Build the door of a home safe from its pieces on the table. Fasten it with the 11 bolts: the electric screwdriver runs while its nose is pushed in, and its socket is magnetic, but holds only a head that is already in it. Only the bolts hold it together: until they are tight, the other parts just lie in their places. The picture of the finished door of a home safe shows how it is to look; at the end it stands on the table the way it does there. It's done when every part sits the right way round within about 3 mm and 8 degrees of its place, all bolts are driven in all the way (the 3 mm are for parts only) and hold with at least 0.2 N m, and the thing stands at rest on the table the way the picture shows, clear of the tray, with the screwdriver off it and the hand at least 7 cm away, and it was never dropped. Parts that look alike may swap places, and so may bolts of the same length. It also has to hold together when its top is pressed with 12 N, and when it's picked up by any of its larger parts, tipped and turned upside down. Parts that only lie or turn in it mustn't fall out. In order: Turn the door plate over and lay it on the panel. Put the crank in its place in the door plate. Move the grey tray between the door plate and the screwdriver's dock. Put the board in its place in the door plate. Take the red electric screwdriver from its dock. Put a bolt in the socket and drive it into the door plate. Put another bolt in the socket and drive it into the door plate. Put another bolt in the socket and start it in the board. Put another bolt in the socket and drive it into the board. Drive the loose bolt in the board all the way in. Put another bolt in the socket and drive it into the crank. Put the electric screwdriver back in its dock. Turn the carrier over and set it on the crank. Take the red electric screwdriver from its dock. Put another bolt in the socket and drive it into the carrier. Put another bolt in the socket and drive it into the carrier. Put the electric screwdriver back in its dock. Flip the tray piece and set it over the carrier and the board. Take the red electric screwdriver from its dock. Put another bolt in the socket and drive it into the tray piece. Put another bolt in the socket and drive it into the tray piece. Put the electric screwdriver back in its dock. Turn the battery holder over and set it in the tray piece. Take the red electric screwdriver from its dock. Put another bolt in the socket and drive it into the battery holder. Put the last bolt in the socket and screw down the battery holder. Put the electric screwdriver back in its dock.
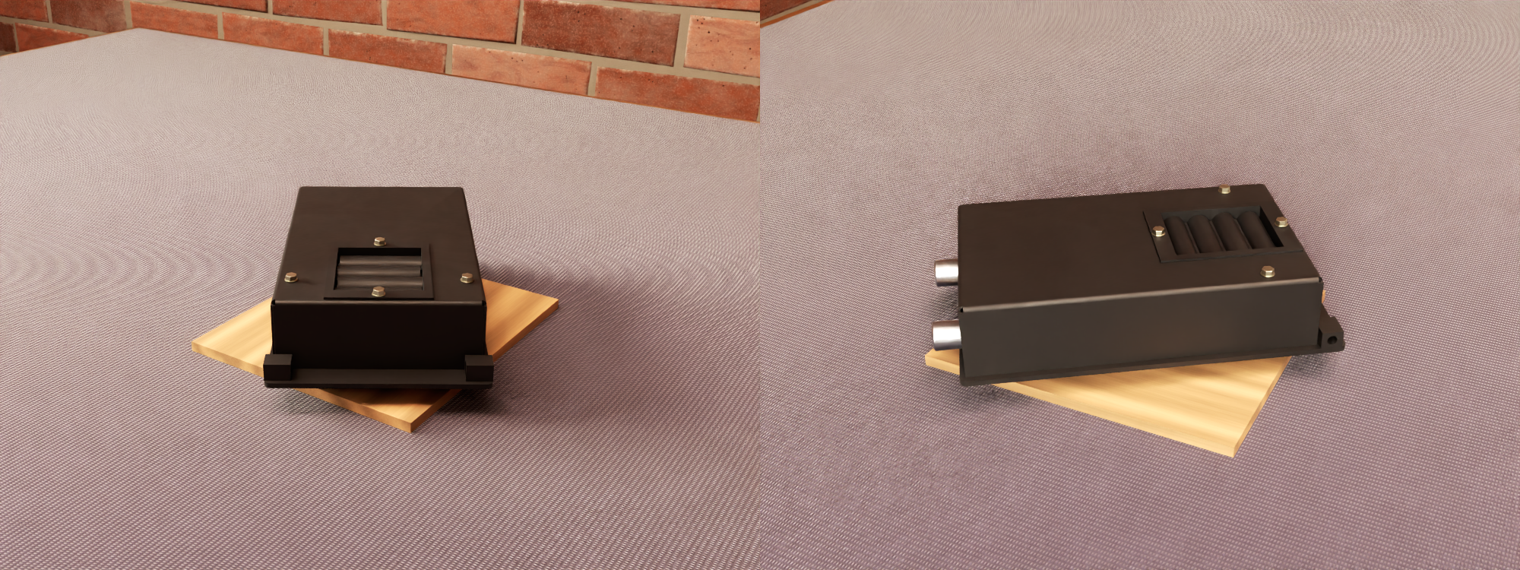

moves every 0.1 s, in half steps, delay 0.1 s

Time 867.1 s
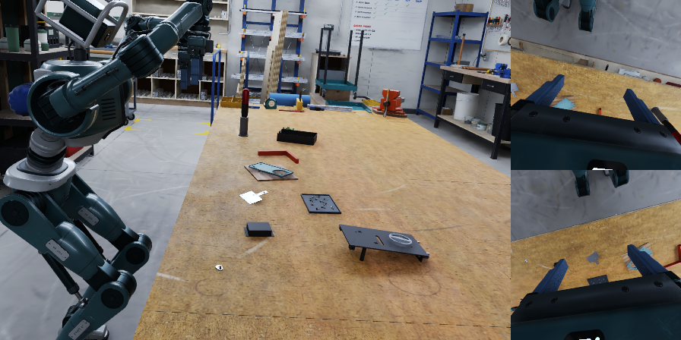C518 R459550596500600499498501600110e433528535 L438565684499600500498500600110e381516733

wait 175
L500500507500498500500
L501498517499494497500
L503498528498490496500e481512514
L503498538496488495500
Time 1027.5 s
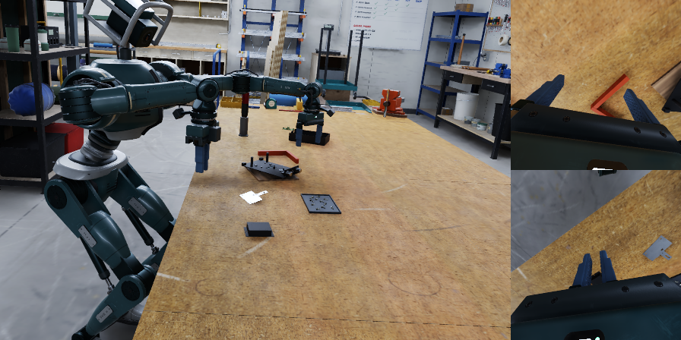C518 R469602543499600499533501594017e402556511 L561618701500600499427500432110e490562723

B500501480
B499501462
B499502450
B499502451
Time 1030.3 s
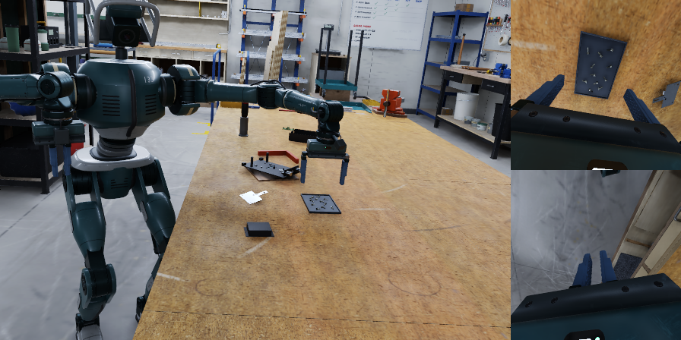C518 R386602518499600500586501552017e315555536 L558617581500600499400500494110e517562644

hold
hold
hold
hold
hold
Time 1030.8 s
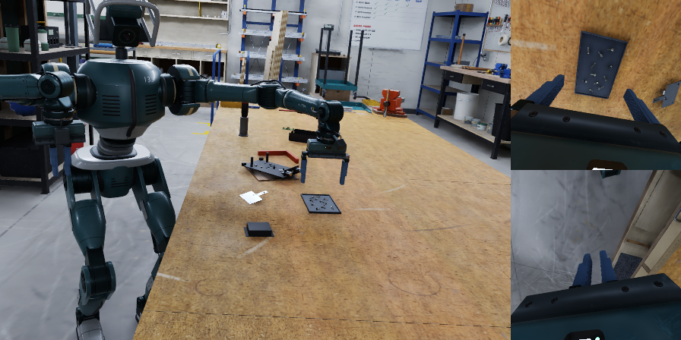C518 R387602518499600500585501552017e315555535 L558618581500600499400500494110e517562644

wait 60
L499508497
L501518496
L500530493500498500500
L499540490
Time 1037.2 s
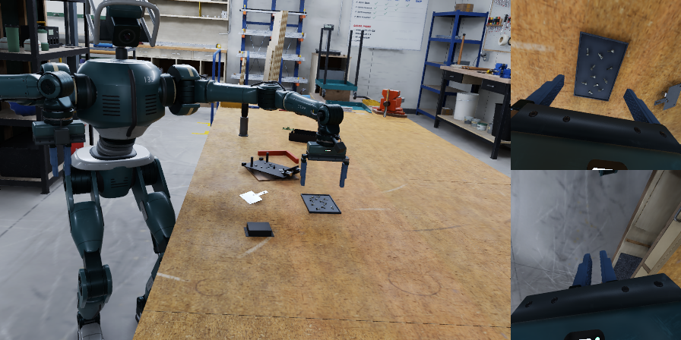C518 R387602518499600500585501552017e315555535 L558620581500600499400500494110e517563643

L498544492500498500500
L500538493
L499526497
L499514497
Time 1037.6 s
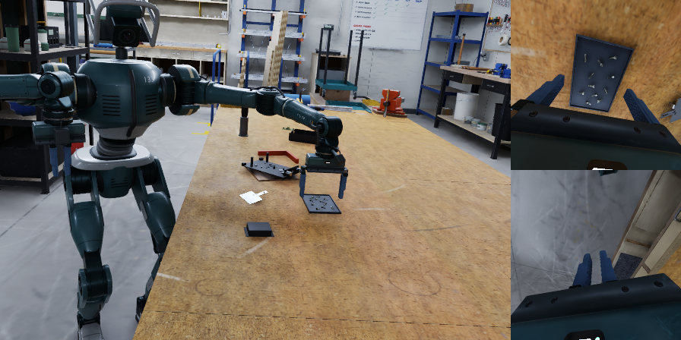C518 R387602518499600500585501552017e315555535 L558629579500600499400500492110e516567641

L502506501501498498500
hold
L500500500500500500500
hold
hold
